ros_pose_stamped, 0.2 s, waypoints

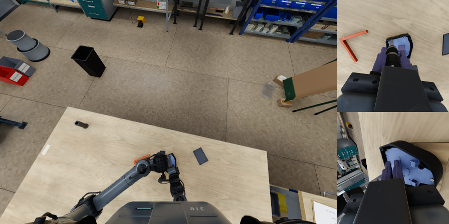R 176 -9 50, 70 19 -69, -65 -25 -72, 7. L 207 35 184, 11 -1 -99, -6 -100 0, 31. Base. Head 0 69. Camera 216 0 970, 36 0 -93, 0 -100 0
right_pose: {position: {x: 0.1759, y: -0.0094, z: 0.0503}, orientation: {x: -0.749, y: 0.533, z: -0.251, w: 0.304}}
right_gripper: {position: 0.0073}
left_pose: {position: {x: 0.2071, y: 0.0347, z: 0.1835}, orientation: {x: 0.998, y: -0.031, z: 0.057, w: 0.002}}
left_gripper: {position: 0.0313}
base: {forward: 0.0000, left: 0.0000, turn_left: 0.000}
head: {pan: 0.001, tilt: 1.200}

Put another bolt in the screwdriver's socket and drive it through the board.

right_pose: {position: {x: 0.1761, y: -0.0092, z: 0.0465}, orientation: {x: -0.750, y: 0.533, z: -0.248, w: 0.302}}
right_gripper: {position: 0.0189}
left_pose: {position: {x: 0.2070, y: 0.0355, z: 0.1806}, orientation: {x: 0.998, y: -0.032, z: 0.057, w: 0.002}}
left_gripper: {position: 0.0000}
base: {forward: 0.0001, left: 0.0000, turn_left: 0.000}
